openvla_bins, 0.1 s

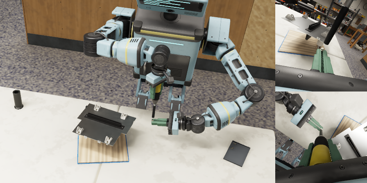R 83 12 1618, -7 79 61, -70 39 -59, 35. L 80 148 1721, -98 -3 21, 17 -72 67, 3. Base. Camera 1291, 7 -79 -60

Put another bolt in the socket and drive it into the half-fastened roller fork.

128 130 129 128 128 128 59 128 128 128 128 128 128 1 128 128 128
